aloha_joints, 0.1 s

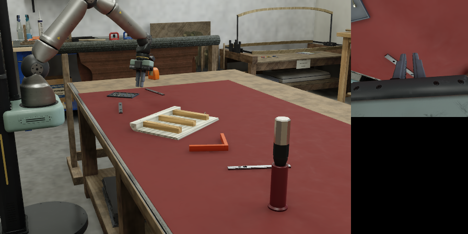R joints -5 35 9 96 -15 65 -22, 524 67 90, -21 -21 -96, 70 -72 0, 12. Torso joints 430. Base. Camera -23 -1872 496, 34 90 -28, 93 -36 -2
[-0.094, 0.610, 0.157, 1.683, -0.269, 1.131, -0.386, 0.11, 0.430, 0.000, 0.000, 0.000]

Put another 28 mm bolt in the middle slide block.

[-0.213, 0.675, 0.161, 1.616, -0.286, 1.253, -0.284, 0.11, 0.430, 0.000, 0.000, 0.000]
